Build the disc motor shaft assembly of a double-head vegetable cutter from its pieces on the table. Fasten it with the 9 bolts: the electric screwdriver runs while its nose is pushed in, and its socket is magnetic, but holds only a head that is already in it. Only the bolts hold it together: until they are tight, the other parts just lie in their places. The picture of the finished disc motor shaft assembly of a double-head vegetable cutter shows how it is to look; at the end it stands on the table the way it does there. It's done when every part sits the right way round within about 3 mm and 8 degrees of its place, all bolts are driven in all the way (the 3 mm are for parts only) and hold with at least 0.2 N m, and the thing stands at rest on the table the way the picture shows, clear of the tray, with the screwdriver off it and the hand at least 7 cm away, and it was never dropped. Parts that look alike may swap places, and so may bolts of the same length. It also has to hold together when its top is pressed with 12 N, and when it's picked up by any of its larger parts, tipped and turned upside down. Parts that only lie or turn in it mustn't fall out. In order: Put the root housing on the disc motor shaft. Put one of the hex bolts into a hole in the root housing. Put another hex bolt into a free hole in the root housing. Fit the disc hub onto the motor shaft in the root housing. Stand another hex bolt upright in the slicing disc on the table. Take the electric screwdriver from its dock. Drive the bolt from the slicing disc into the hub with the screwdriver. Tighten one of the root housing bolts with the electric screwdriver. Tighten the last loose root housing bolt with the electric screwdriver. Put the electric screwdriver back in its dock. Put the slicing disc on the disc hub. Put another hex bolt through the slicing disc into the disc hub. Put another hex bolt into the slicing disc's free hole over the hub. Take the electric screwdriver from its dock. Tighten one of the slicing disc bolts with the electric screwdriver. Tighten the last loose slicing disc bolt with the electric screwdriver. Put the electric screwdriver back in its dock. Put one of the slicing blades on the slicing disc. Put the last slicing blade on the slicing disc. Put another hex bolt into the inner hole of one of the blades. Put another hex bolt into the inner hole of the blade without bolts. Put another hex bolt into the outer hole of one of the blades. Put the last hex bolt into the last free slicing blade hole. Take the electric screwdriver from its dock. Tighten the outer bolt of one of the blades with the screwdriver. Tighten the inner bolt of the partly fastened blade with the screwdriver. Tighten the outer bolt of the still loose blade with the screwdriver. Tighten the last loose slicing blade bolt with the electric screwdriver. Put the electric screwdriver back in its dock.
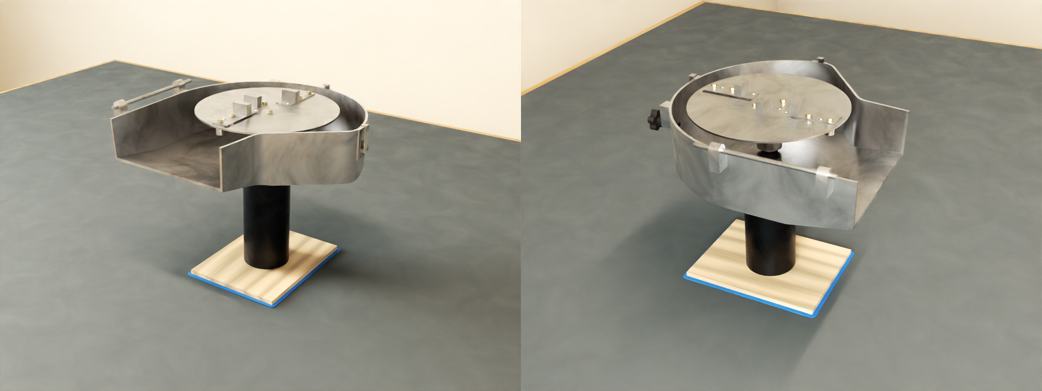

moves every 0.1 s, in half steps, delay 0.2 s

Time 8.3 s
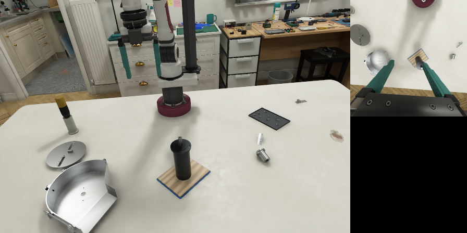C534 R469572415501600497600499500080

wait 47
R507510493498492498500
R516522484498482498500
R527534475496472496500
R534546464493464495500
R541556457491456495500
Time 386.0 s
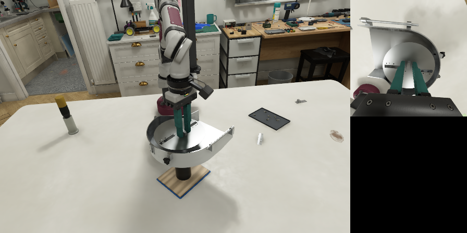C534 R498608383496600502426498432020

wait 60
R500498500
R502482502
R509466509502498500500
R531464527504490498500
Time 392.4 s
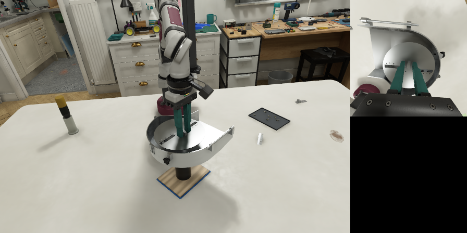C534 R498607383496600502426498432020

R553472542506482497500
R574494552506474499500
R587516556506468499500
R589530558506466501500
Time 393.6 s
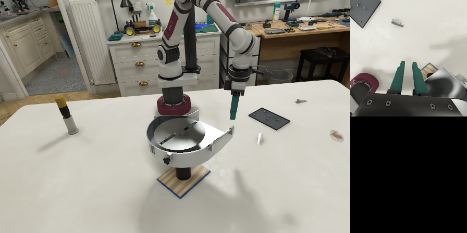C534 R543618416491599506483505402020

R570552564502460496500
R570550564502462496500
R570550566502464496500
R568550569500464496500
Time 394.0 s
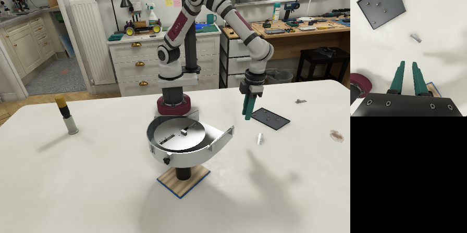C534 R557628429489599504508505401020

R565550571499464494500
R565550573499464492500
R567548571499466490500
R565542557499472490500
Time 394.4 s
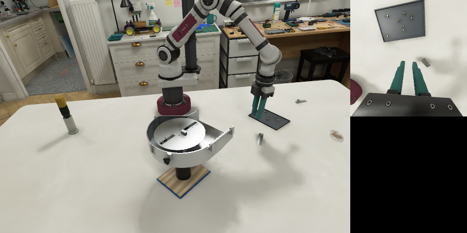C534 R573640446490600500538504408020

R561536543499480490500
R550530528501486490500
R536522518501492492500
R519512508
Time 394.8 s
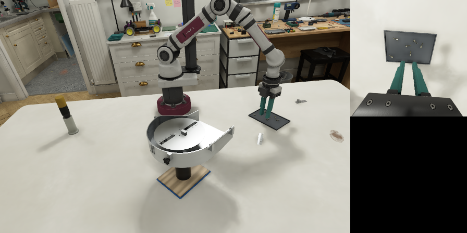C534 R586649458496600498555500417020

R506504501
R500502500500500498500
hold
hold
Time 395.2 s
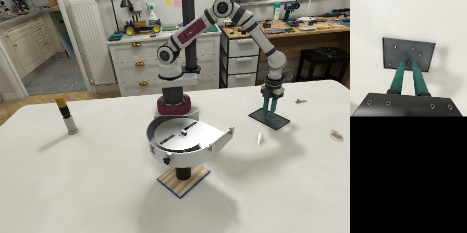C534 R590651459498600498557499418020

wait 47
R500502500500500500492
R500506498500502500500
R498510498500504500500
R498510498
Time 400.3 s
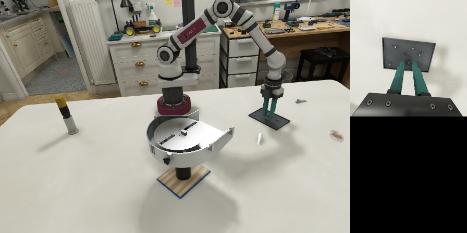C534 R589651459499600498557499418019

R500510498
R500510500
R500508500
R500506500
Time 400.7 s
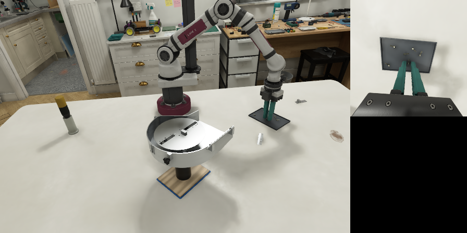C534 R589653459499600498556499417012

R500506500
hold
hold
R500500500500500500488
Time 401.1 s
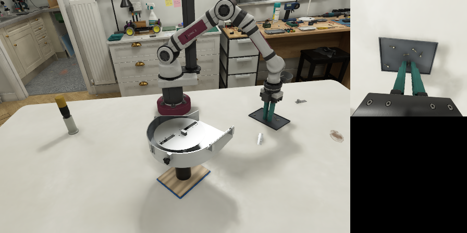C534 R589655459499600498556499417012

hold
hold
hold
hold
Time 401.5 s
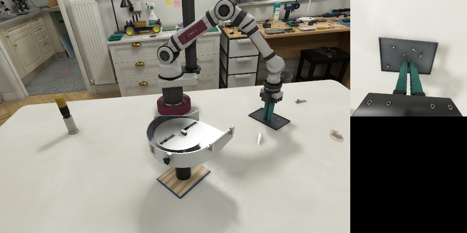C534 R589655459499600498556499417006

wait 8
R500498500
R500490498
R500486498500508500500
R500490500500530500500
R500496502500548500500
R500498504500556500500
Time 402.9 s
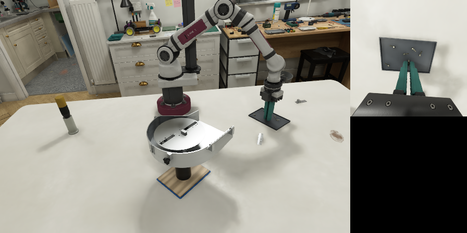C534 R589653459499600498554499416006

R500500502500552500500
R500504502500538500500
R500508502500524500500
R500508500
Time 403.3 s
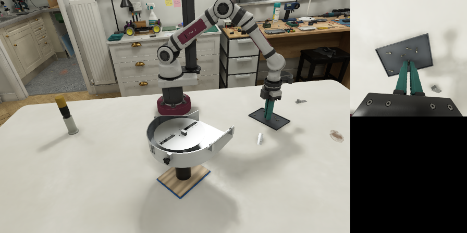C534 R590653458498600499518499402006

R500508500500502500515
R500504500500500500508
hold
hold
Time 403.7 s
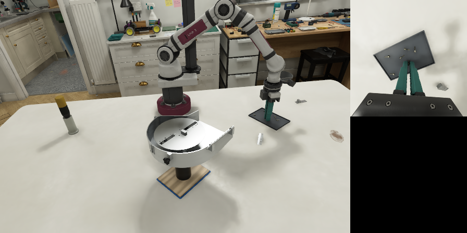C534 R590654458498600499507499400006

hold
hold
hold
hold
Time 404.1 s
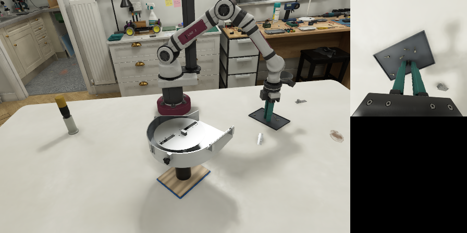C534 R590654458498600499507499400014

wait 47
R500498500502500498500
R502488502504500496500
R500484502509498493500
R497492506517496490500
R497498508522494485500
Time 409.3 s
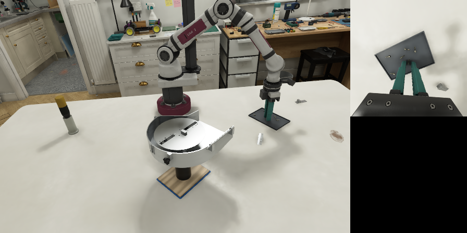C534 R590653459500600501508501400014

R499498506526494481500
R500498502526496477500
R504496500521496475500
R506494497519496474500
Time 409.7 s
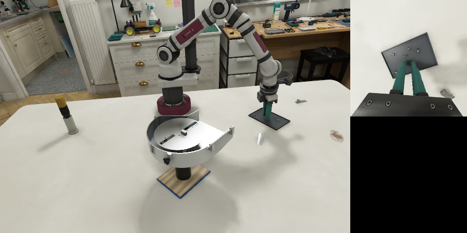C534 R589652460512598518513517402014

R504494498517498472500
R504494498513498472500
R504496498511498471500
R502498500511500471504
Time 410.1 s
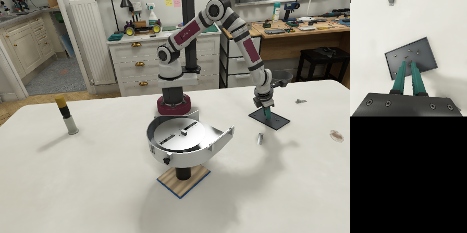C534 R590650460531590531519526405014

R500498502509502471500
R502496504508502469500
R503496506506502469500
R503496506503504470500
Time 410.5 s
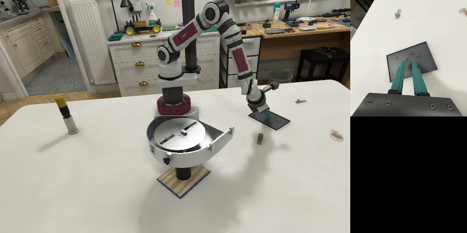C534 R590649460550578537525528407018

R503496506500506468500
R503496506498510468500
R502498502497512470500
R502498498493514471504
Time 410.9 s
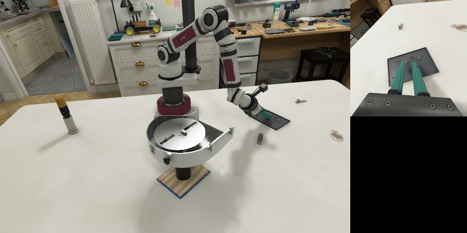C534 R591647461568564536527524407018

R499498492487518471500
R497500488485520476500
R497500490484520480500
R497500492486518483500
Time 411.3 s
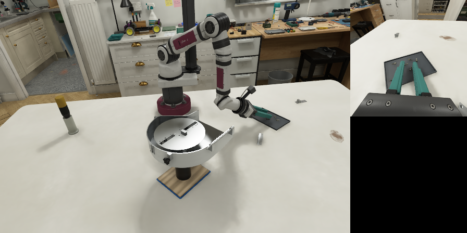C534 R591646460584549522519511402022

R498502496490514487500
R500502500493508491500
R500500502498504496503
hold
